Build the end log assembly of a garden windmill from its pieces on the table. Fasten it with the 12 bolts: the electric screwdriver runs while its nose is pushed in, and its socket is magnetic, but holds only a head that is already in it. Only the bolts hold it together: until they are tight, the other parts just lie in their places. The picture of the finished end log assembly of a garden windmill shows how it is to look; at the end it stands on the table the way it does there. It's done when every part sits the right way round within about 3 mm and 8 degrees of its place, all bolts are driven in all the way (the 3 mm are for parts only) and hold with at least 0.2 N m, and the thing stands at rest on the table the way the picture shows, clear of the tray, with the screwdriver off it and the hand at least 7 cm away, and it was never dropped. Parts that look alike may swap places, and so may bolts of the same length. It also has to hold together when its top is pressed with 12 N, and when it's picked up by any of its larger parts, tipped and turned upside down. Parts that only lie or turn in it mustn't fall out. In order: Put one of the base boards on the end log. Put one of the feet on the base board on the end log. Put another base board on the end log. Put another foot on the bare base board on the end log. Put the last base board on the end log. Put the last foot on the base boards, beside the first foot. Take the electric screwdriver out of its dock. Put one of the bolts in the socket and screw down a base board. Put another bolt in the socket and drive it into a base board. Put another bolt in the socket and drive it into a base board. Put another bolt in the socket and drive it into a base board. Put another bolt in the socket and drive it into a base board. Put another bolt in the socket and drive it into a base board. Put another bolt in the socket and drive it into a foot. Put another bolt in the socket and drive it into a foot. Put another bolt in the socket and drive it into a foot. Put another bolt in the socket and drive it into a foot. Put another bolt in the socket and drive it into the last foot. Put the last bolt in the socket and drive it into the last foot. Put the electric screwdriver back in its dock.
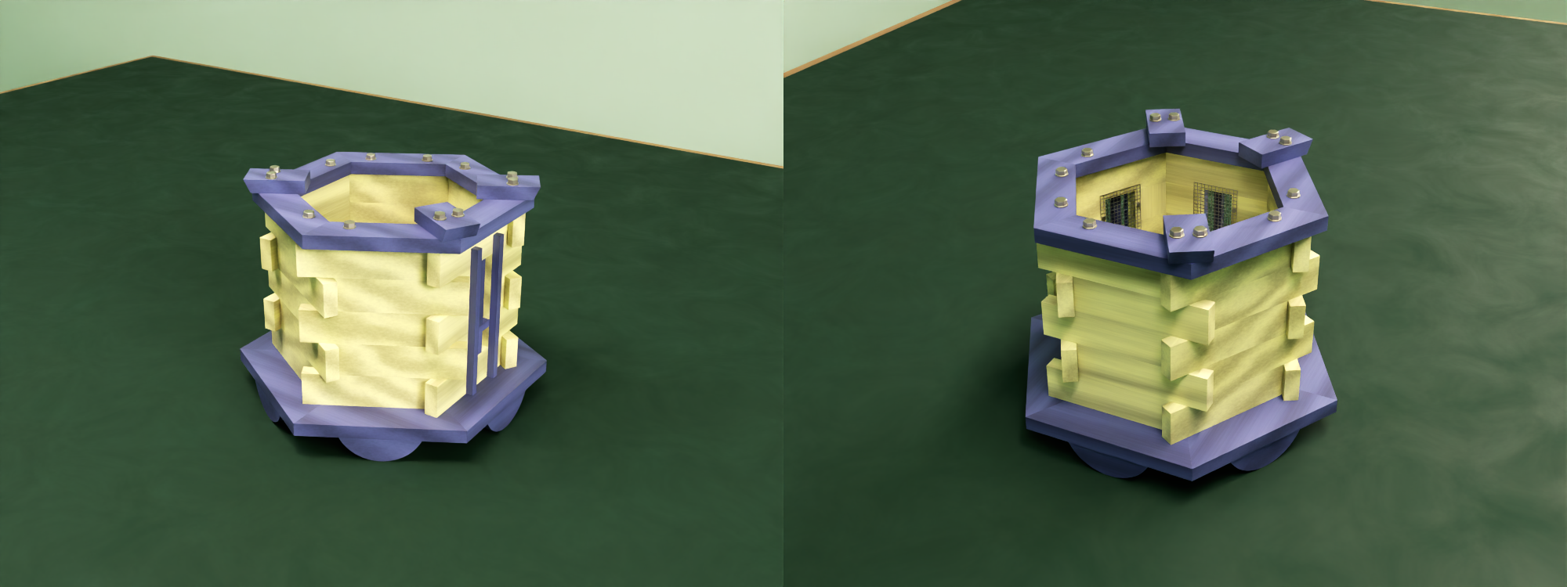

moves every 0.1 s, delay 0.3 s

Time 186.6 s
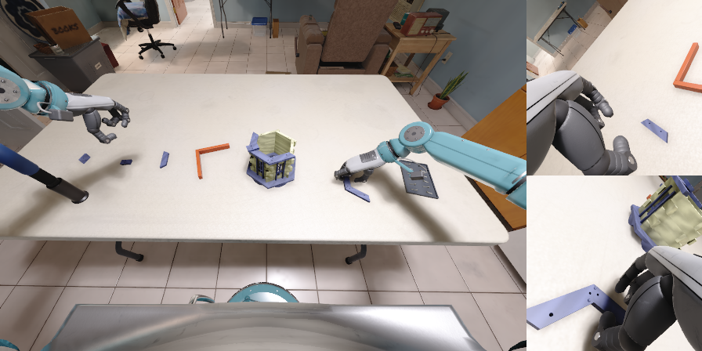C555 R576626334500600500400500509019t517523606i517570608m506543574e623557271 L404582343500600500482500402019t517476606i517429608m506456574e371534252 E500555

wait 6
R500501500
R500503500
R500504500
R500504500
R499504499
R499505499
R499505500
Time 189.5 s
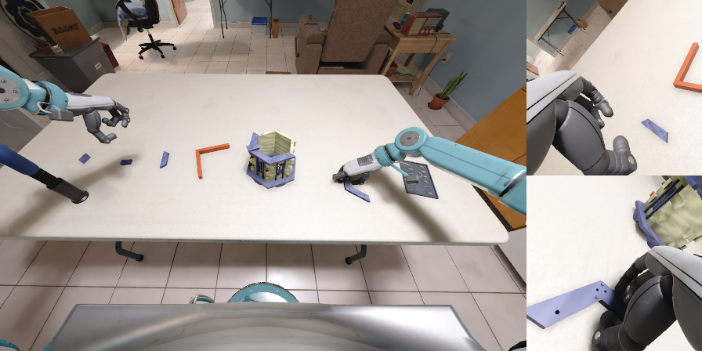C555 R576630333500600500400500509017t517525606i517569607m506543574e622559271 L404582343500600500482500402019t517476606i517429608m506456574e371534252 E500555

Rt500502500m500500497
R500501500t500502500i500498500m500500497
Rm500500497
Rt501502499i500498500m500500497
R500501500t501502500i500498500m500500497
Rt501503500m500500497
Ri500497500m500501498
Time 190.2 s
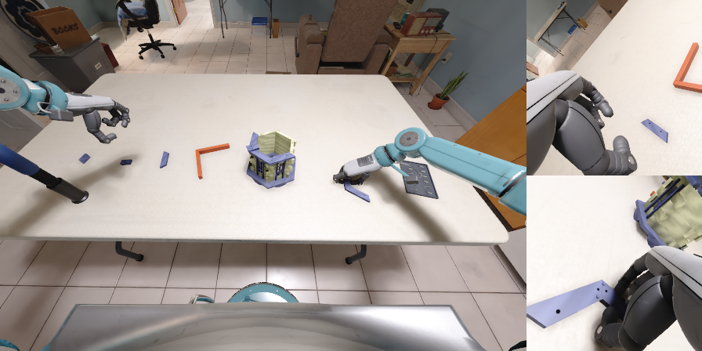C555 R576631333500600500400500509009t517530606i518564606m506543568e622559271 L404582343500600500482500402019t517476606i517429608m506456574e371534252 E500555

Rm500501498
Rt500502499
R501502500t500503499i500497499
hold
hold
R501501500
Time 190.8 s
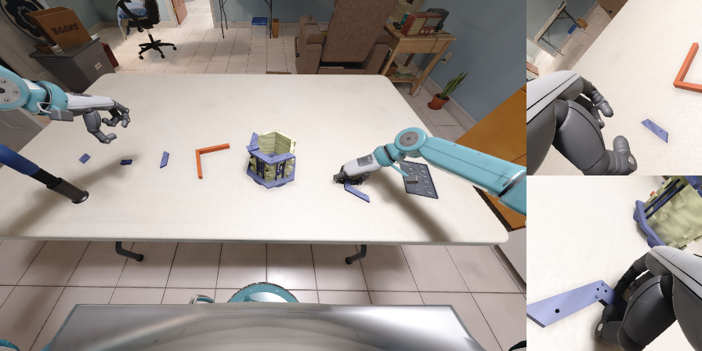C555 R576631334500600500400500509007t518532606i518563607m506544564e622559271 L404582343500600500482500402019t517476606i517429608m506456574e371534252 E500555

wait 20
R500501500
R500499500
R500496499500501500500
R499489500
R498482501500502500500i500496499
R496476503500507500500
R492472505500512500500
R486468508500518500500t500504499
